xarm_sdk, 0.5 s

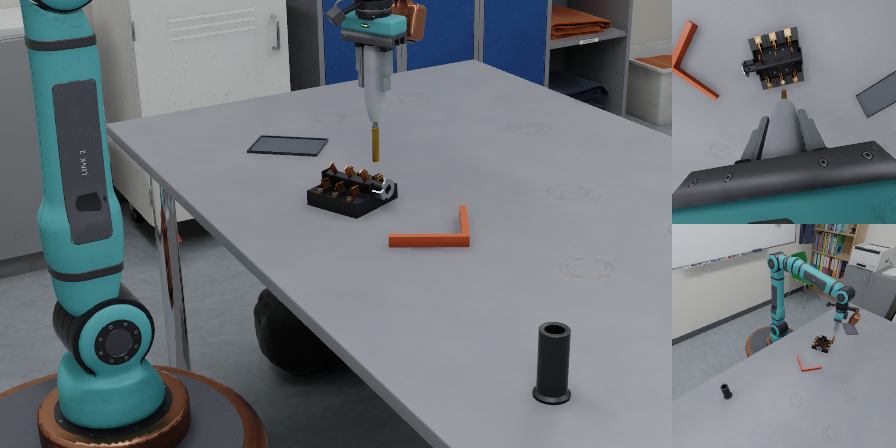R 535 -271 207, 0 1 -100, 16 99 1, 37. Base. Camera -1161 -1178 764, 79 47 -40, 49 -87 -3
arm.set_servo_cartesian([534.5, -270.7, 207.0, 179.4, 0.0, 171.0])
arm.set_gripper_position(288)
base.move(0.0, 0.0, 0.0)

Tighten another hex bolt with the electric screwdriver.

arm.set_servo_cartesian([527.4, -268.6, 200.3, 179.4, 0.0, 171.0])
arm.set_gripper_position(0)
